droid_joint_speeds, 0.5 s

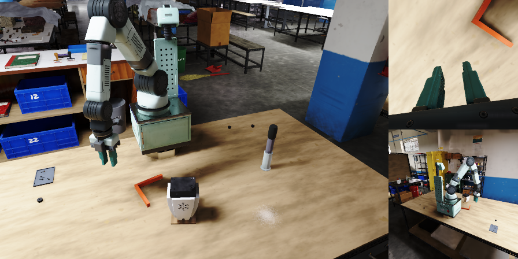R joints 51 28 7 132 -7 21 -1, 247 -274 171, 0 2 -100, 61 79 1, 30. Camera 1102 -277 797, -79 33 -52, 38 93 1

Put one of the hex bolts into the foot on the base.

[0.52, 0.22, -0.10, -0.18, 0.09, -0.03, -0.20, 0.68]
